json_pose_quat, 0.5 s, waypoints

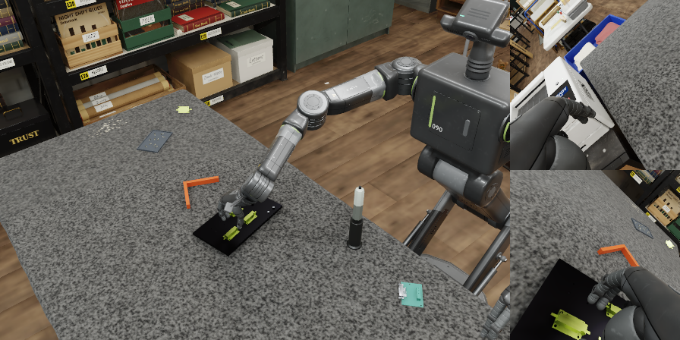R 646 -334 80, 2 -4 -100, 16 -99 4, 44, tips 15 17 124, 24 76 125, 6 76 125, -10 40 66, -22 39 59. L 501 453 296, -1 0 -100, -100 8 1, 96, tips 15 12 123, 23 -106 124, 6 -106 125, -10 -40 66, -21 -39 60. Base. Camera 1216 649 1155, -44 -65 -61, -80 60 -5
{"right": {"position": [0.646, -0.334, 0.080], "rotation": [0.020, 0.997, 0.081, 0.007], "gripper": 0.044, "thumb": [0.015, 0.017, 0.124], "index": [0.024, 0.076, 0.125], "middle": [0.006, 0.076, 0.125], "ring": [-0.010, 0.040, 0.066], "little": [-0.022, 0.039, 0.059]}, "left": {"position": [0.501, 0.453, 0.296], "rotation": [0.004, 0.678, -0.735, -0.003], "gripper": 0.096, "thumb": [0.015, 0.012, 0.123], "index": [0.023, -0.106, 0.124], "middle": [0.006, -0.106, 0.125], "ring": [-0.010, -0.040, 0.066], "little": [-0.021, -0.039, 0.060]}, "base": [0.000, 0.000, 0.000]}

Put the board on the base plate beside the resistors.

{"right": {"position": [0.596, -0.334, 0.100], "rotation": [0.014, 0.967, 0.256, 0.006], "gripper": 0.045, "thumb": [0.016, 0.016, 0.124], "little": [-0.022, 0.040, 0.058]}, "left": {"position": [0.465, 0.355, 0.226], "rotation": [0.006, 0.569, -0.822, -0.004], "gripper": 0.056, "thumb": [0.015, -0.023, 0.127], "index": [0.023, -0.084, 0.127], "middle": [0.006, -0.087, 0.126], "ring": [-0.010, -0.040, 0.061], "little": [-0.020, -0.040, 0.056]}}
